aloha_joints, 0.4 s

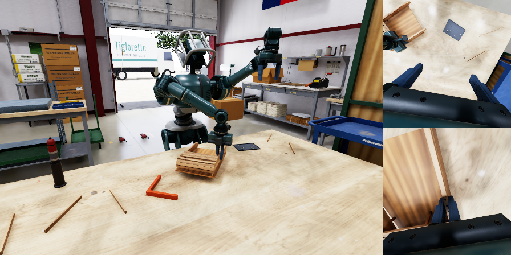R joints 105 18 -127 80 -68 62 100, 524 -112 72, 0 0 -100, 74 67 1, 8. L joints 126 25 -95 60 -66 115 -141, 505 190 446, 0 0 -100, 0 100 0, 110. Torso joints 334. Base. Camera 1262 -670 512, -84 45 -30, 47 88 1
[2.202, 0.443, -1.652, 1.046, -1.151, 2.014, -2.466, 1.00, 1.832, 0.320, -2.219, 1.401, -1.189, 1.077, 1.743, 0.08, 0.334, 0.000, 0.000, 0.000]

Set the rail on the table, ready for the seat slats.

[2.196, 0.454, -1.653, 1.069, -1.152, 2.002, -2.456, 1.00, 1.840, 0.511, -2.194, 1.585, -1.312, 1.101, 2.147, 0.01, 0.339, 0.000, 0.000, 0.000]
